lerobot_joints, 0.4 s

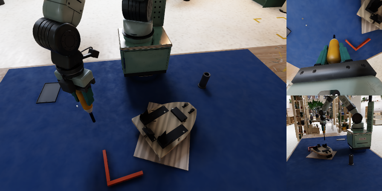R joints 25 30 -9 110 7 41 -8, 382 -267 232, 0 0 -100, 50 86 0, 35. Camera 740 -129 633, -65 12 -75, 16 99 2
{"j1.pos": 24.6, "j2.pos": 30.1, "j3.pos": -9.1, "j4.pos": 110.1, "j5.pos": 7.0, "j6.pos": 40.7, "j7.pos": -7.5, "grip.pos": 37}

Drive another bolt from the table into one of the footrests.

{"j1.pos": 35.5, "j2.pos": 30.3, "j3.pos": -10.2, "j4.pos": 114.3, "j5.pos": 9.0, "j6.pos": 36.5, "j7.pos": -15.8, "grip.pos": 0}
